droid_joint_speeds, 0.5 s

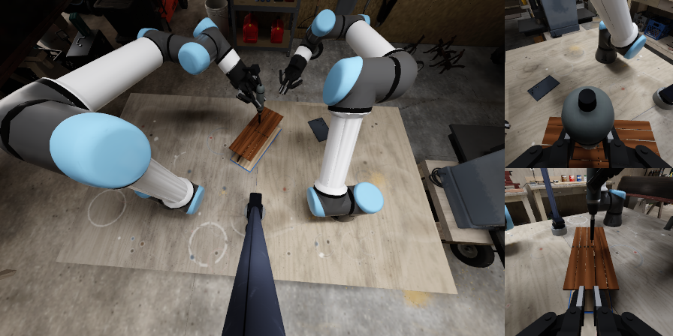R joints 6 39 62 47 59 20, 574 -104 216, -75 44 -50, 50 86 0, 10. L joints 14 -1 104 91 44 -109, 407 14 312, -32 -66 -68, -89 45 -2, 31. Camera -103 4 839, 37 3 -93, 7 -100 0

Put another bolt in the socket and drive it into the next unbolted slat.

[0.03, -0.03, 0.09, 0.07, -0.01, 0.02, 0.88, -0.06, 0.00, 0.09, -0.04, 0.04, -0.17, 0.88]
